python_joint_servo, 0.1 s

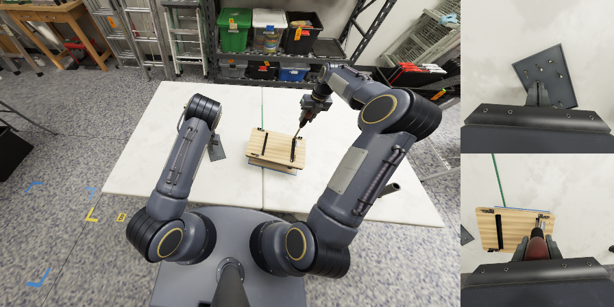R joints 4 44 -1 61 -20 75 0, 596 -302 262, -1 1 -100, -1 -100 -1, 35. L joints -23 74 -41 79 31 39 158, 549 171 15, 0 0 -100, -9 -100 0, 2. Torso joints 559. Base. Camera 43 5 798, 52 5 -85, 10 -100 0
right.servo_j([0.074, 0.767, -0.024, 1.065, -0.344, 1.302, 0.005])
right.gripper.move(0.035)
left.servo_j([-0.402, 1.288, -0.710, 1.386, 0.544, 0.684, 2.754])
left.gripper.move(0.002)
torso.move(0.559)
base.move(0.000, 0.000, 0.000)

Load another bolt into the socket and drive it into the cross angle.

right.servo_j([0.074, 0.766, -0.024, 1.064, -0.344, 1.304, 0.004])
right.gripper.move(0.000)
left.servo_j([-0.402, 1.294, -0.711, 1.383, 0.543, 0.683, 2.757])
left.gripper.move(0.000)
